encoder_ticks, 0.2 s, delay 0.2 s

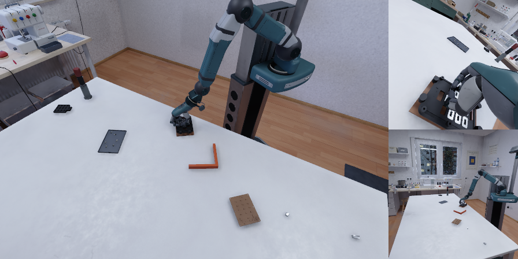R joints 105 51 112 -21 17, -62 -535 16, 16 -8 -98, -48 -88 0, 4, tips 18 33 106, 18 58 108, 7 44 68. Torso joints 641. Base. Camera 624 -907 780, -58 39 -71, 54 84 2
3247,2632,3321,1804,2240,4,18,33,106,18,58,108,7,44,68,641,0,0,2048

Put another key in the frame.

3247,2633,3324,1801,2239,1,19,34,105,19,55,107,7,44,68,641,0,0,2048
